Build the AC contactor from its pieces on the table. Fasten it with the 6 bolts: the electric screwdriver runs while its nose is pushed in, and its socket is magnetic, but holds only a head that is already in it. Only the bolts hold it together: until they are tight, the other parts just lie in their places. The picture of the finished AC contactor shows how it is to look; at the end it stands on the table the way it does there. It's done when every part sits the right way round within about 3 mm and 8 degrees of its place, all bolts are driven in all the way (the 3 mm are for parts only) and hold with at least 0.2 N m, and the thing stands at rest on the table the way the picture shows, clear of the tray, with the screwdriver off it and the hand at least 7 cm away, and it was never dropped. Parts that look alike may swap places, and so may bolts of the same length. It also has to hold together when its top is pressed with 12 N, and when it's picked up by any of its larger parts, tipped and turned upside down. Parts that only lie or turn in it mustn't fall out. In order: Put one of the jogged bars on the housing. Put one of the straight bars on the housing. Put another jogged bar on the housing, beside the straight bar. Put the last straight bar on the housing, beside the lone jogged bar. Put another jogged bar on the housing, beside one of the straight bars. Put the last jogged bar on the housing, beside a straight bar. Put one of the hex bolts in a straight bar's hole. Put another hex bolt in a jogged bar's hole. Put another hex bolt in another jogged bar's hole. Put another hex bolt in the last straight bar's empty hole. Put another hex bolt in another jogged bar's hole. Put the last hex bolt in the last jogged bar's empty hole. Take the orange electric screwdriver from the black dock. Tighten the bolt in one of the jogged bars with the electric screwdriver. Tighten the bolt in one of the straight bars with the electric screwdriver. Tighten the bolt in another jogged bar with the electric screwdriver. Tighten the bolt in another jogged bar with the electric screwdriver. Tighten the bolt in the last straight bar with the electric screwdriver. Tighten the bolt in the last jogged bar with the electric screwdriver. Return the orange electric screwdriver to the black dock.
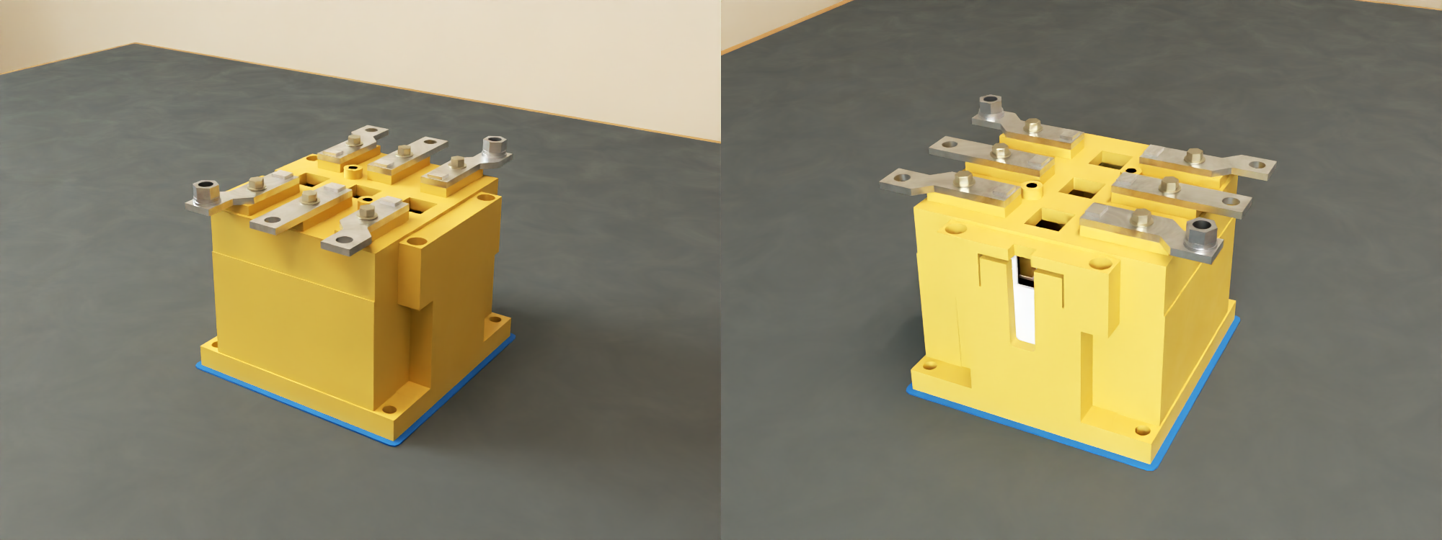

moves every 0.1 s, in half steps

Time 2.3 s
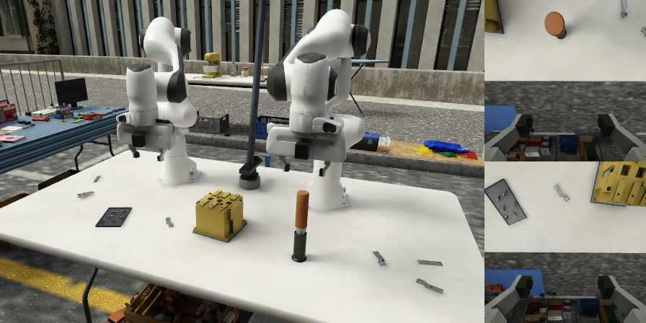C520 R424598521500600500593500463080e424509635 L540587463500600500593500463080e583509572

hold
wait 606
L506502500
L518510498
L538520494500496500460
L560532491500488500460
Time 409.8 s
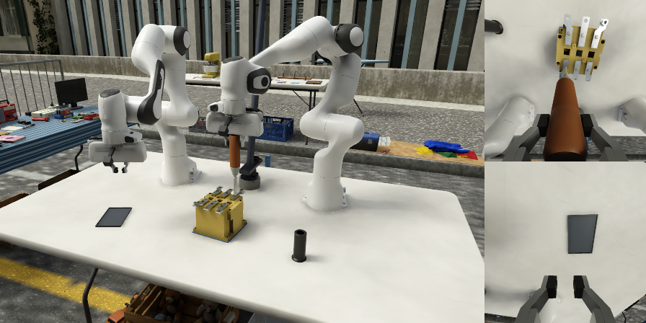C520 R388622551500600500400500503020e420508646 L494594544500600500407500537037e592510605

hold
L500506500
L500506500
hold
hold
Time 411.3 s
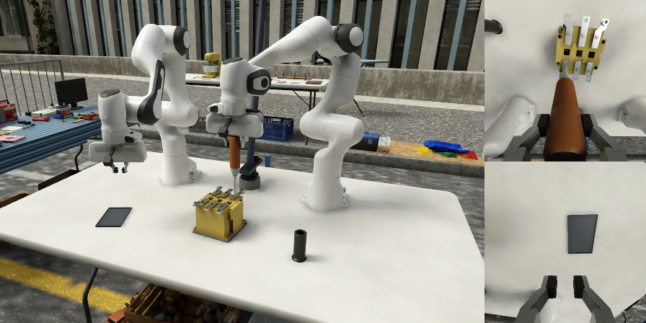C520 R388622551500600500400500503020e420508646 L494595544501600500407500537037e592510605

hold
L500506500
hold
hold
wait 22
L502502500
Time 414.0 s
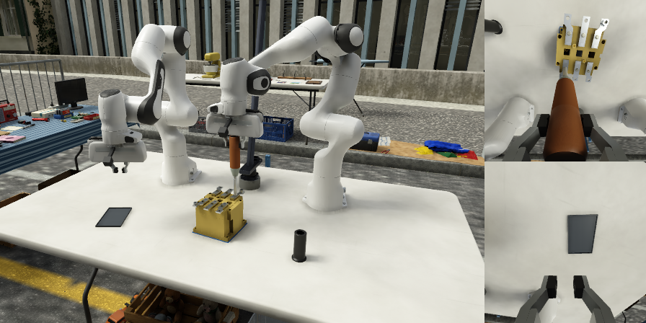C520 R388622551500600500400500503020e420508646 L494595544501600500407500537037e592510605

L500488502
L502474498
L508464488
L520458470
L537468446
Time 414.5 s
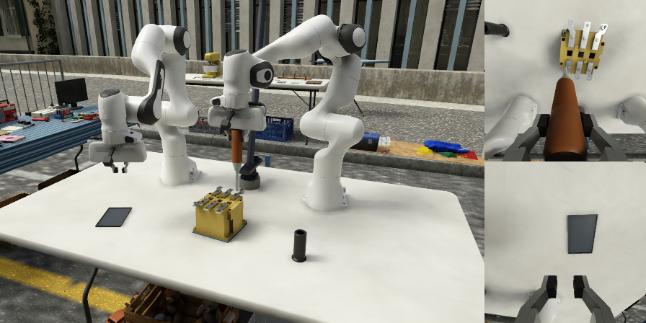C520 R388622551500600500400500503020e420508646 L497588540500600500407500537037e594511606

L553482427
L563490417e498500500
L567494415
L571494417
L575496421
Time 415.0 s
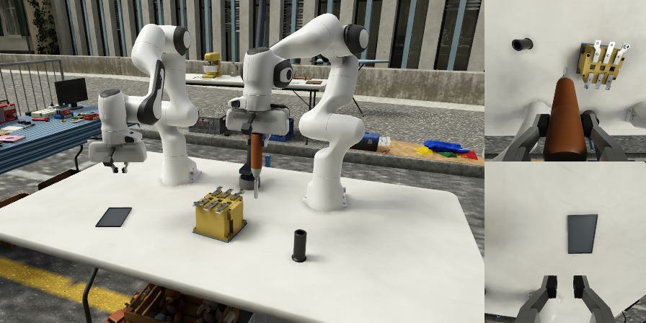C520 R388622551500600500400500503020e420508646 L514586519500600500407500537037e594510605

L579496425
L583500427
L583504427
L581510427
L579518429e486494476
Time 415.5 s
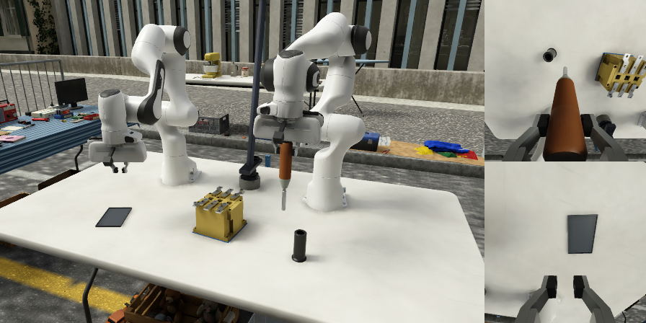C520 R388622551500600500400500503020e420508646 L535588500500600500407499537037e595509602

L573528435
L555540449
L534550466
L514556484
L504560496
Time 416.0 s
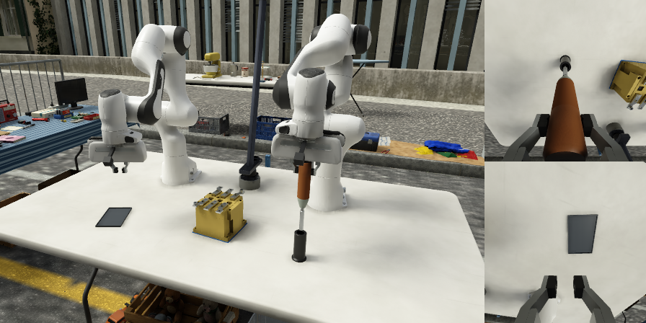C520 R388622551500600500400500503020e420508646 L546600490500600500407500537037e591508594

L498562502
L496562502
L496560502
L498556502
L498542500
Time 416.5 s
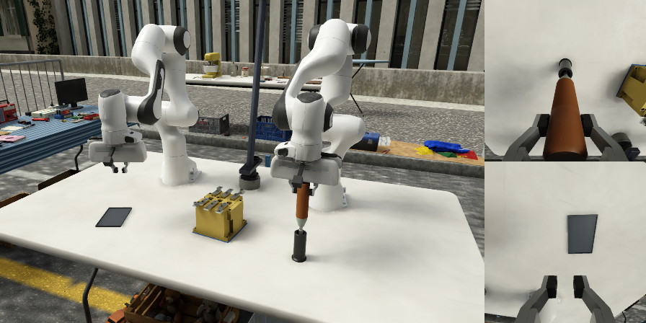C520 R388622551500600500400500503020e420508646 L546616490500600500407500537037e588507586

L500528500
L500512500
hold
hold
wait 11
L500500500
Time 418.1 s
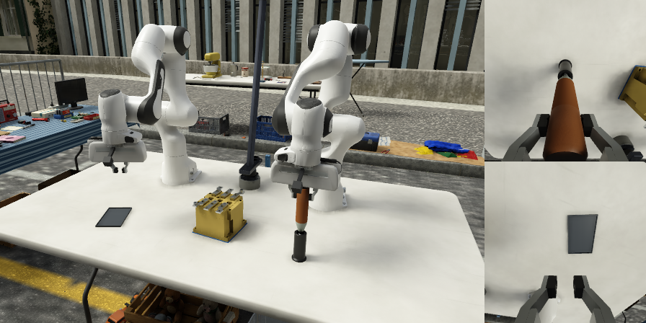C520 R388622551500600500400500503020e420508646 L546619490500600500407500537037e587507583

L500504500
L500510502
L500514502
L500514500
L500512500
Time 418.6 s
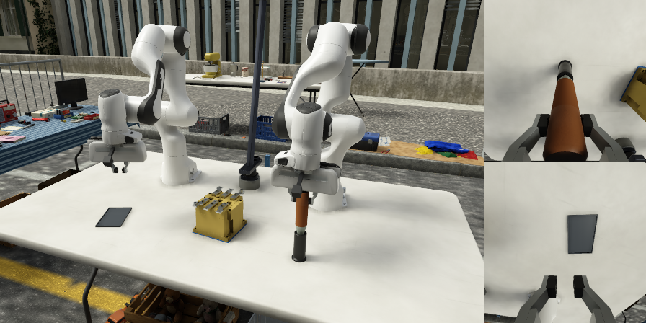C520 R388622551500600500400500503020e420508646 L546623490500600500407500537037e586508581

L500508500
L500504500
L500502500
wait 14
L500502500500500500523
hold
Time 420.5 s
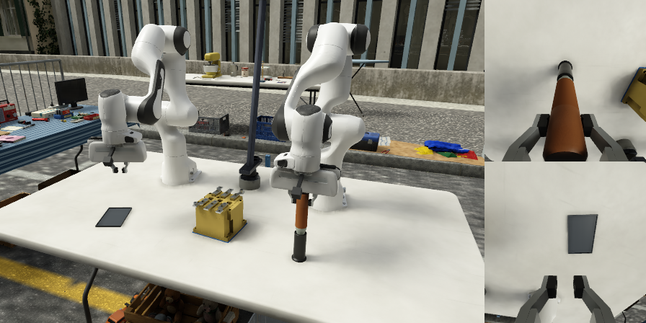C520 R388622551500600500400500503020e420508646 L546624490500600500407500537037e586508580

hold
hold
hold
hold
L500498500
L500484500
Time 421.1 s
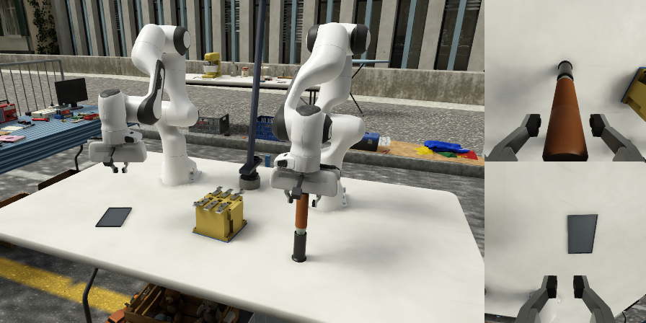C520 R388622551500600500400500503020e420508646 L546624490500600500407500537060e586508580

L500468500
L500446500
L500434500
L500440498
L500460500
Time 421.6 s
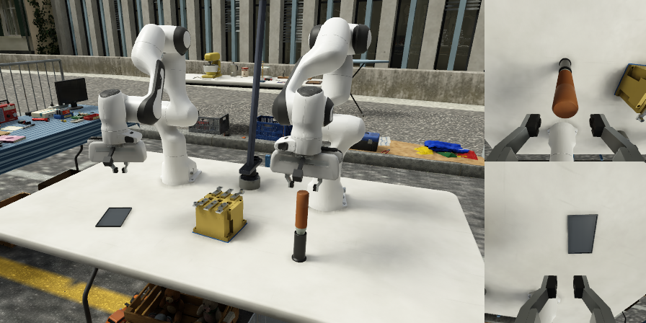C520 R388622551500600500400500503020e420508646 L546610490500600499407500537060e589508588

L500480502
hold
hold
hold
hold
